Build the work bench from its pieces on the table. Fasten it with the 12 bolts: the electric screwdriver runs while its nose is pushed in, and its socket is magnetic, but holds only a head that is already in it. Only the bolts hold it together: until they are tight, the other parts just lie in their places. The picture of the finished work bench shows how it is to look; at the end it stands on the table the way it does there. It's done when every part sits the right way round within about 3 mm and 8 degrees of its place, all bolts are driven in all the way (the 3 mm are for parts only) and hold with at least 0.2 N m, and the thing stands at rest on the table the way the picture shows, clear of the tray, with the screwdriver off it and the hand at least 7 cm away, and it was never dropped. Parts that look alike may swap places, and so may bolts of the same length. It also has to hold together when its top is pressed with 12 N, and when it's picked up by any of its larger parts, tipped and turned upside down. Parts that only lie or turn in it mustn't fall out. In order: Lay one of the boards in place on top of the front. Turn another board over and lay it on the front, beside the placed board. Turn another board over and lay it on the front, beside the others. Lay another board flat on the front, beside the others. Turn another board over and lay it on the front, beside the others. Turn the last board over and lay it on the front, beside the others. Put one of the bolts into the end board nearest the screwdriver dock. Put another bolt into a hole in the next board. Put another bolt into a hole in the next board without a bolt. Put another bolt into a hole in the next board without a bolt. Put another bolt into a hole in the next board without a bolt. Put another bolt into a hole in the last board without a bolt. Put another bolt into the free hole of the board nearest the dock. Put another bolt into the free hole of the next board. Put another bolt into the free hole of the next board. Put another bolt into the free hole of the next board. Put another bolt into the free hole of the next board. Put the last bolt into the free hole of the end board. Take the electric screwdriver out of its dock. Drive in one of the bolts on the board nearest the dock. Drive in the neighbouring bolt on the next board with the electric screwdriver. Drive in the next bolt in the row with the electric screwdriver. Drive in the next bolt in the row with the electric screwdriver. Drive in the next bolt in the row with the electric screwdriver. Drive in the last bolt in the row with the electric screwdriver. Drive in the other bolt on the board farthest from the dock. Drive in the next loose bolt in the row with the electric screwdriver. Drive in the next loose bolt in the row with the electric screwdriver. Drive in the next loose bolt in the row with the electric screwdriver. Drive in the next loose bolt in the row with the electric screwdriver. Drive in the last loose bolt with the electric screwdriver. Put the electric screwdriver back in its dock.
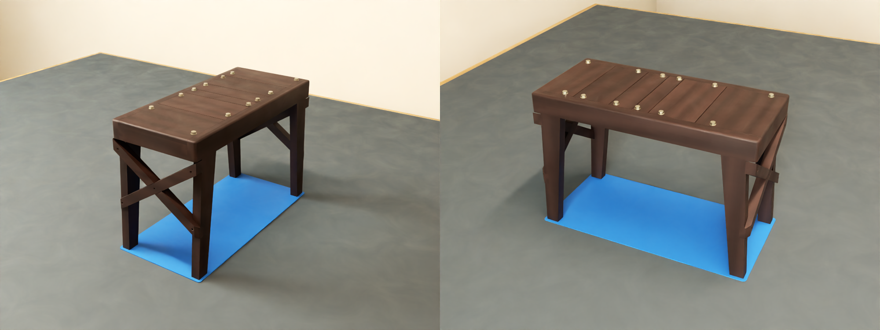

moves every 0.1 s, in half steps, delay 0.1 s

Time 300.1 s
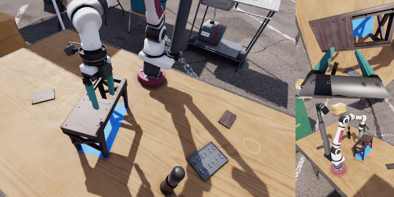C549 R473599328506599486550509586069

R600514454503536477500
R604518461508534477500
R606524467512534477500
R603526475513532479500
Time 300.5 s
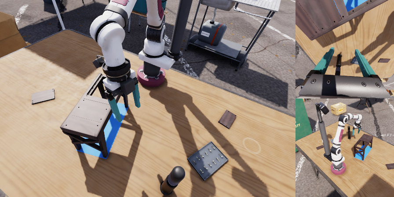C549 R495602319518598488571496570069

R602526481515532478500
R602528485519530480500
R602528490520530482500
R603528494521530484500
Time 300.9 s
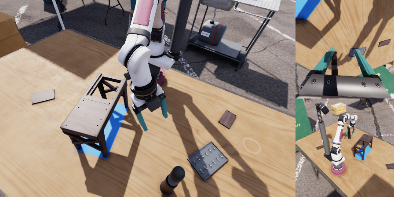C549 R520609315530595496585475546069

R605530498523528484500
R599532503525526488500
R593534509526526490500
R594534515526526490500
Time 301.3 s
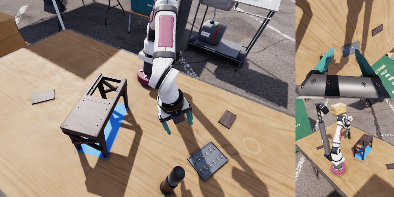C549 R539615315537593506589463525069

R598534522527526491500
R599536528529526495500
R599536531530526496500
R598536534531526498500
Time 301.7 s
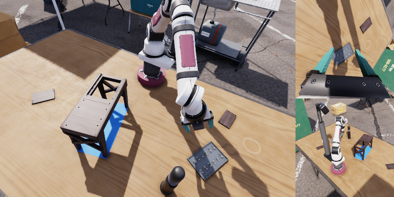C549 R561622320543588517590456499069

R595536538532524500500
R594536543533524502500
R592536549534526503500
R589534555533524506500
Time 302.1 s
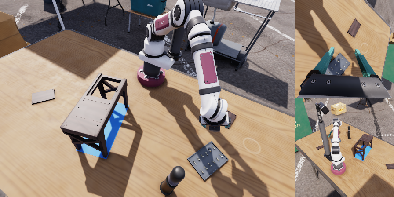C549 R581630329546583530588462472069

R585534560534524508500
R579532558534524511500
R574532557532524512500
R570534557532524512500
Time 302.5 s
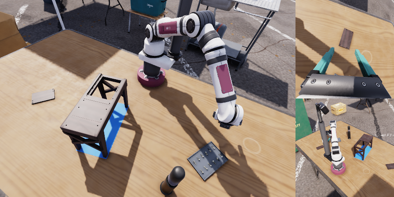C549 R600637341546578543583479449069

R564534555533522513500
R547532542525518511500
R526532525515512505500
R510528513
